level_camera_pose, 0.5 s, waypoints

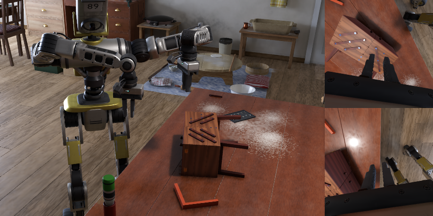R -118 643 1354, 0 100 0, -99 0 13, 17. L 112 570 1465, -1 100 0, -34 0 94, 22. Base. Camera 885, 1 41 91, 100 -2 0
R471661589500600500401500513017 L528643616499600500466500594022 B500500500

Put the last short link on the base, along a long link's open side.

R469661588500600500401500515017 L527642615500600500467500594022 B377489603
